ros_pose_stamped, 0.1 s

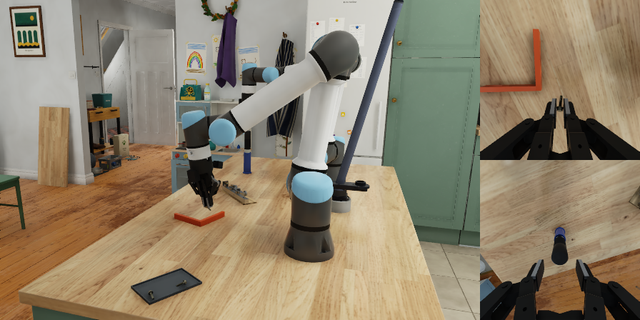R 494 -443 275, 0 0 -100, 35 94 0, 50. L 410 360 108, -13 -9 -99, -93 35 9, 10. Camera -58 1540 522, 28 -94 -21, -96 -29 1
right_pose: {position: {x: 0.4936, y: -0.4429, z: 0.2747}, orientation: {x: 0.177, y: 0.984, z: -0.001, w: 0.002}}
right_gripper: {position: 0.0504}
left_pose: {position: {x: 0.4098, y: 0.3603, z: 0.1075}, orientation: {x: 0.572, y: -0.816, z: 0.000, w: 0.078}}
left_gripper: {position: 0.0103}

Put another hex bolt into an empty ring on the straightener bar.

right_pose: {position: {x: 0.4935, y: -0.4431, z: 0.2747}, orientation: {x: 0.177, y: 0.984, z: 0.001, w: 0.003}}
left_pose: {position: {x: 0.4128, y: 0.3058, z: 0.1108}, orientation: {x: 0.509, y: -0.860, z: -0.029, w: 0.027}}
left_gripper: {position: 0.0000}
